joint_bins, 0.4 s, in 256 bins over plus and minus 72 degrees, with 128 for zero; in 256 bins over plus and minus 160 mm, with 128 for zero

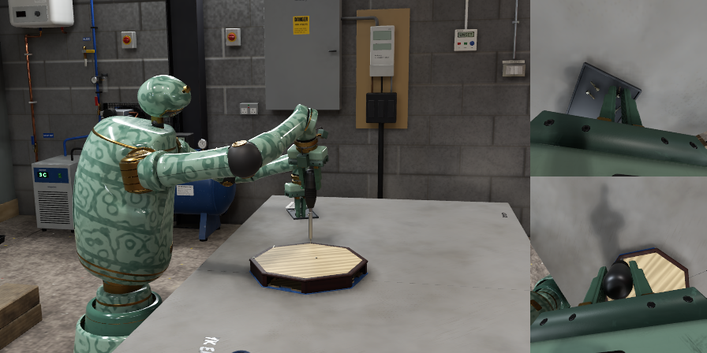R joints 115 29 -81 85 132 -107 32, 602 -96 983, 12 24 -96, 87 -49 -1, 36. L joints 69 40 -39 77 105 -133 0, 607 355 775, 0 0 -100, -93 -37 0, 11. Torso joints 184. Base. Camera 417 -1952 1373, 3 98 -19, 100 -3 -2

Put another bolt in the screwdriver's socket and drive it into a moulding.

129 126 128 125 129 127 128 60 128 128 128 128 128 128 128 25 128 128 128 128
